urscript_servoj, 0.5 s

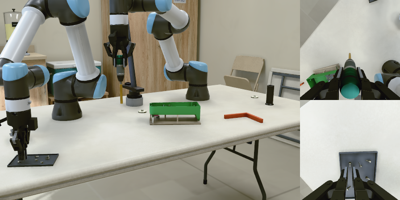R joints -44 27 106 132 90 -105, 567 -730 39, 0 0 -100, -87 49 0, 10. L joints 54 45 33 78 90 8, 420 -290 307, 1 0 -100, -71 -71 -1, 33. Camera 1699 -909 452, -84 50 -21, 51 86 0
servoj([-0.7750, 0.4628, 1.8473, 2.3097, 1.5664, -1.8289]) # right
rq_move(224) # right
servoj([0.9339, 0.7809, 0.5816, 1.3696, 1.5747, 0.1483]) # left
rq_move(157) # left

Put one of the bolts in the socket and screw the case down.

servoj([-0.7749, 0.4793, 1.8546, 2.3341, 1.5664, -1.8290]) # right
servoj([0.9339, 0.7813, 0.5786, 1.3670, 1.5745, 0.1483]) # left
rq_move(186) # left
